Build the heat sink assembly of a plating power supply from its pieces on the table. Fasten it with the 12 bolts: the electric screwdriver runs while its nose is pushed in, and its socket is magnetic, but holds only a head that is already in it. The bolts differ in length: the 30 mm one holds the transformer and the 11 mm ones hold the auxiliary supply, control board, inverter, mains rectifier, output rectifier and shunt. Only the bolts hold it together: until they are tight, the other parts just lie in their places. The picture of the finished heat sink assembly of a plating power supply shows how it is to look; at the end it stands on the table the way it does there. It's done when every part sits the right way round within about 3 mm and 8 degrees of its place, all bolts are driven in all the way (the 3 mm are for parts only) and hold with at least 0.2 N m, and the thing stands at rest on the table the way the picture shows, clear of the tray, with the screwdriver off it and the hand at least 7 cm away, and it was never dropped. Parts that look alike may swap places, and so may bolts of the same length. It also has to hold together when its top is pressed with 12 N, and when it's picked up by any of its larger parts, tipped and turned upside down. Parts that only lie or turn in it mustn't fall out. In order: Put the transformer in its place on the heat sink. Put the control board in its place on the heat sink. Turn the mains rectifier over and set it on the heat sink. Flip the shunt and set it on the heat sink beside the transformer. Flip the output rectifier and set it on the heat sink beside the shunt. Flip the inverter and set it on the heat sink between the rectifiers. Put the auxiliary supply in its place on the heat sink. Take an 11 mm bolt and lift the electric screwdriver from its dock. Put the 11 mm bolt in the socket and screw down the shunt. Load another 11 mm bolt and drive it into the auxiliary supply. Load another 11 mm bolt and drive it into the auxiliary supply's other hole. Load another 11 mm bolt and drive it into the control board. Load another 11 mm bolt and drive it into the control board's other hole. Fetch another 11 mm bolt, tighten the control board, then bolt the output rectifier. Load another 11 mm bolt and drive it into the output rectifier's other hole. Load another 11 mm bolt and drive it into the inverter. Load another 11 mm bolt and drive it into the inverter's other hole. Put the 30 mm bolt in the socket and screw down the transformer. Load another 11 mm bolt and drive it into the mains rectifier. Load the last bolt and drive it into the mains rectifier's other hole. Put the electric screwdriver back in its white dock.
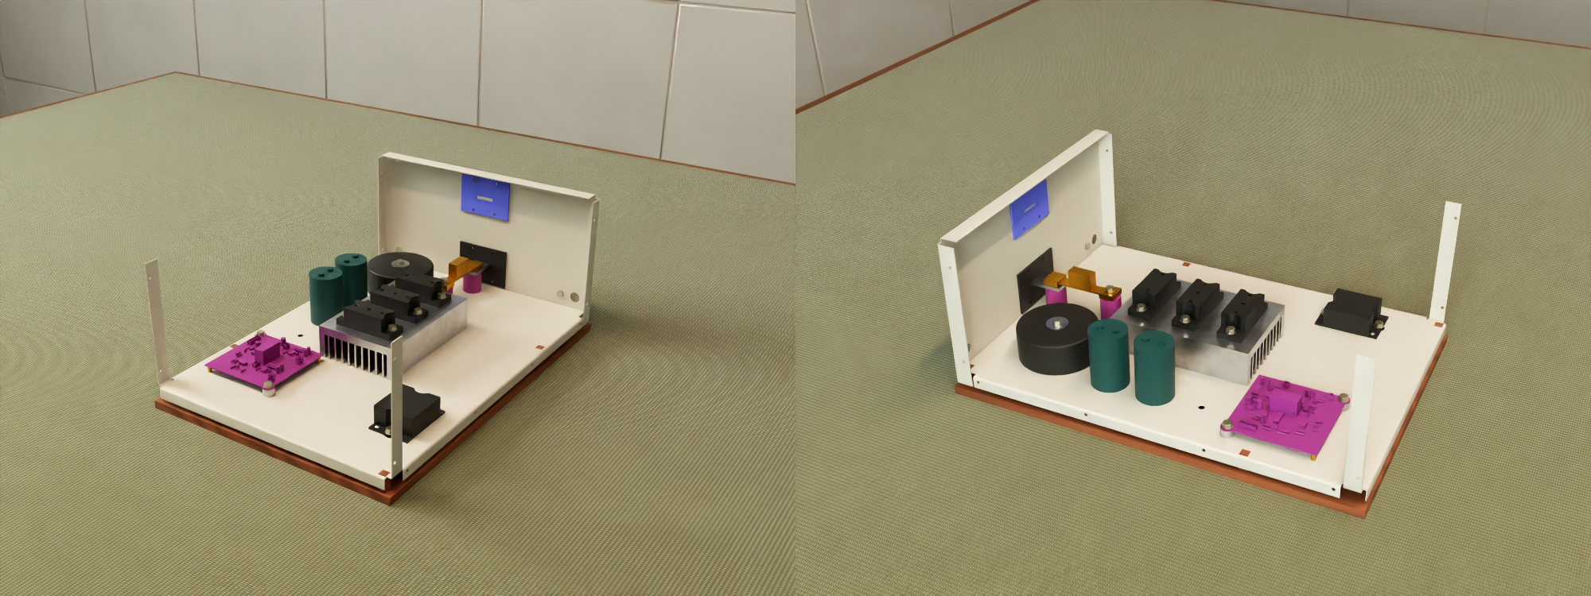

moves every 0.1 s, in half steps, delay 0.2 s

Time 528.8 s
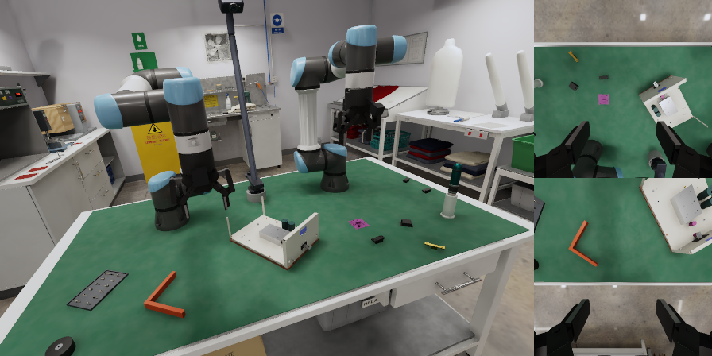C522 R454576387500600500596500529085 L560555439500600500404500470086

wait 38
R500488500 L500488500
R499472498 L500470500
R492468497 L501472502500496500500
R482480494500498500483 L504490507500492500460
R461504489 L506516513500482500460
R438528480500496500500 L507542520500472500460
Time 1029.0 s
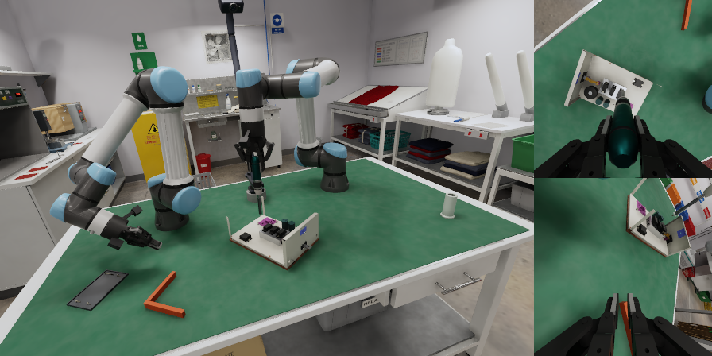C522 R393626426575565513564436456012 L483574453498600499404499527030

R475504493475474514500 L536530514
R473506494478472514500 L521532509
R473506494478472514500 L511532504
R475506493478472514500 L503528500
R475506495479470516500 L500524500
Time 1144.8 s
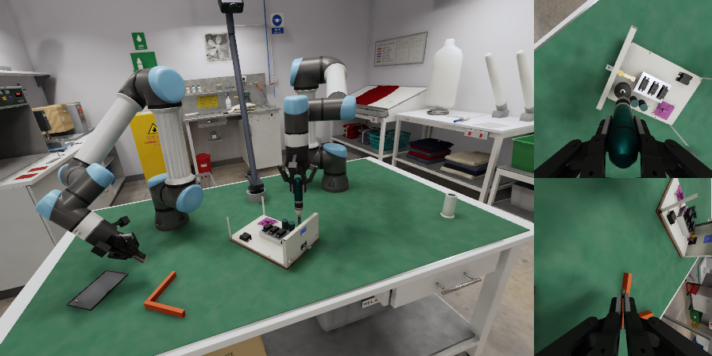C522 R387627413564576508576437485002 L516596450499600499404499527030

R527494516525522486500
R527494516525522486500 L500508500
R526494517526520488500
R526494517528520486500
R527496516528520486500
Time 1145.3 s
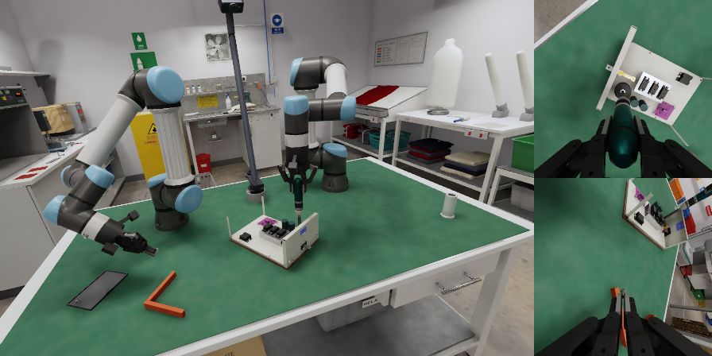C522 R395625417576565509561435454002 L516596450499600499404499527030

R526496515528518486500
R526494517528518486500
R527494516528518486500 L500508500
R527494516531516487500
R527494516531514487500
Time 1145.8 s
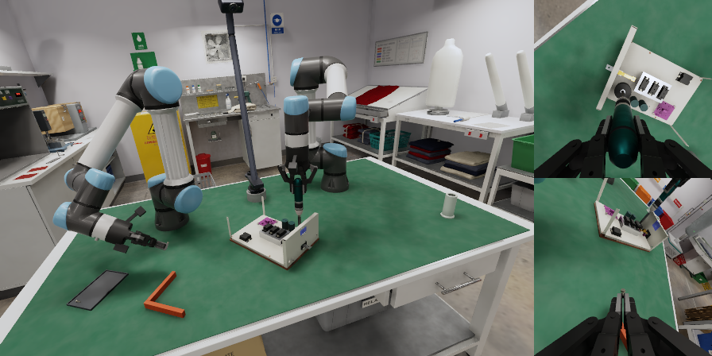C522 R402623422585552510543444429002 L516596450499600499404499527030

R527494516531514487500
R529496518531514487500
R530496516534512487500
R531494518534512487500 L501508502
R531494518532510488500
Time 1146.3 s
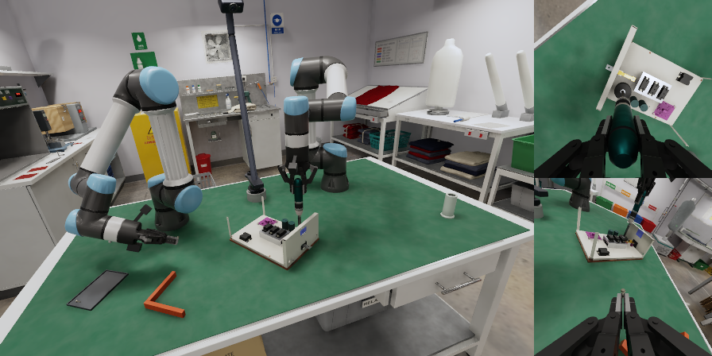C522 R410622426592538511526464410002 L516596450499600499404499527030

R534496518532510488500
R537498518532508488500
R537498515528508489500
R536500514523506490500 L500508500
R533502511513504494500
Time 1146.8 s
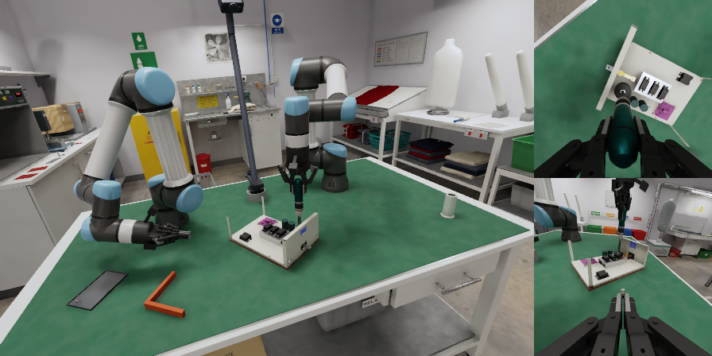C522 R420621431596524513515491401002 L516596450498600499404499527030

R529504506506502498500
R521502503
R514502501500500500500
hold
hold
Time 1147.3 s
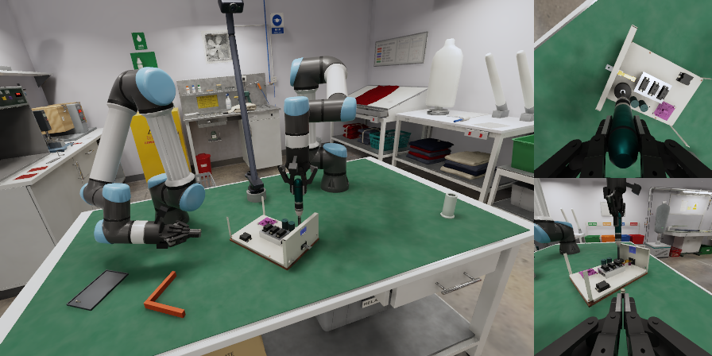C522 R427621433597519512512500401002 L516596450498600499404499527030

hold
hold
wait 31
L500500500
L500480500
L494460500500498500500
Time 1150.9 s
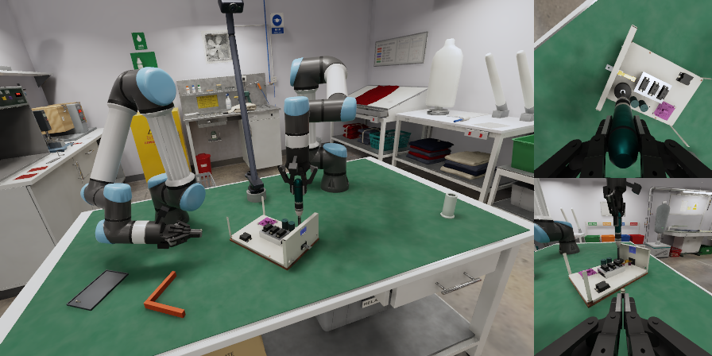C522 R428622433597519512512500401002 L516596450498600499404499527030

L480446496500494500500
L459442493500486500500
L433448487500474500500
L413454483500466500500
L405464482502464499500
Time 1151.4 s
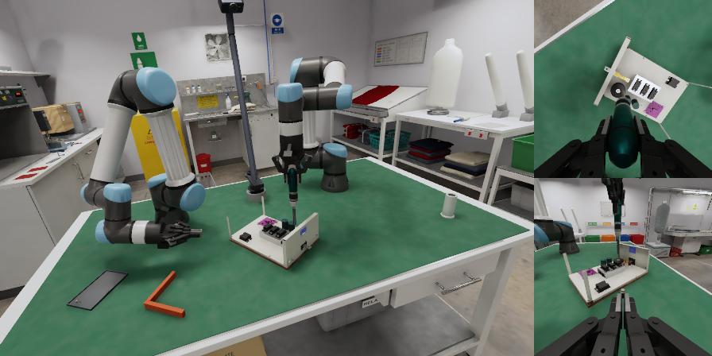C522 R428621433597519512512500401002 L510585449499600499402499519030

L404468481500462500500
L404472481500462503500
L401472480500462503500
L401472480498464501500
L401472480500462500500
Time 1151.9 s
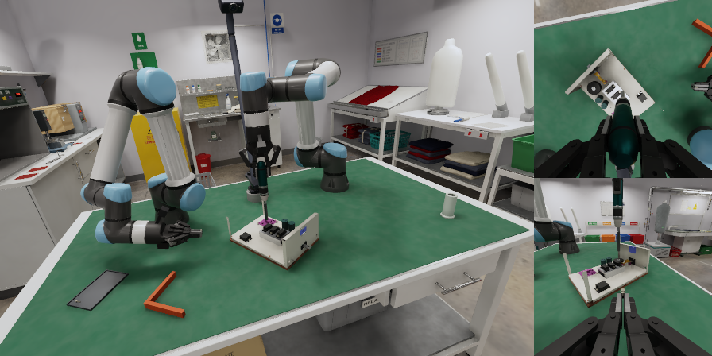C522 R428622433597519512512500401002 L484575444500600499401500484030

L404472481501462502500
L404474481500464503500
L405474482498464501500
L405476482500462500500
L402478479500462500500
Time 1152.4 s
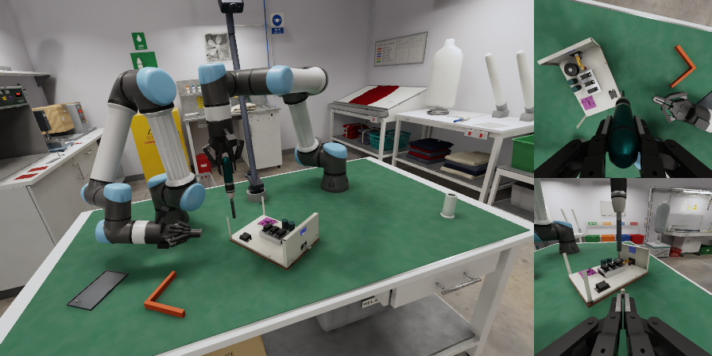C522 R428622433597519512512500401002 L457568439500600499413500450030

L408486479498466501500
L423500485498472501500
L443512489498478501500
L471524494500488500500
L489524496501496502500
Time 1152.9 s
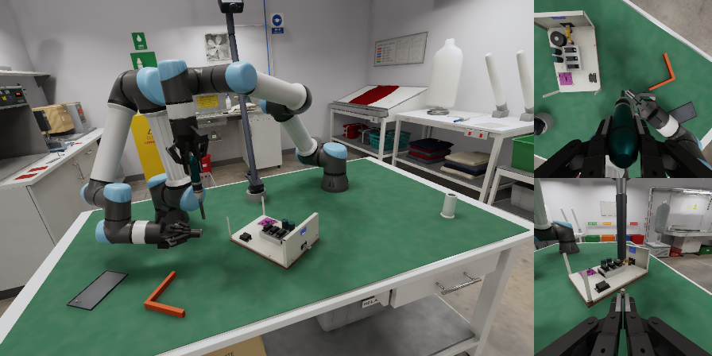C522 R428622433597519512512500401002 L433565434501600498433499426030

L496520498
L500512500
hold
hold
hold
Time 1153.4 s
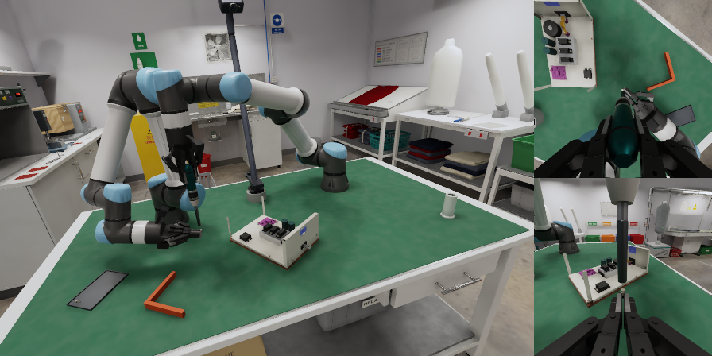C522 R428622433597519512512500401002 L430570433501600498436499423030

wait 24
L500502500
L502510499
L502514499
L502512499
L501506502
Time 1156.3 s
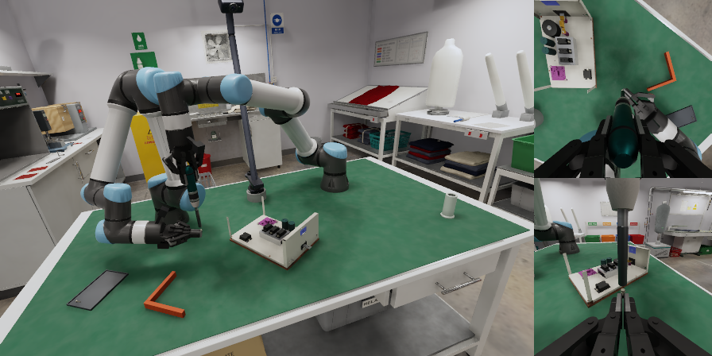C522 R428622433597519512512500401002 L431572433501600498436499423030

L501502502
L498502501
L499500498
L499500498
L500500500
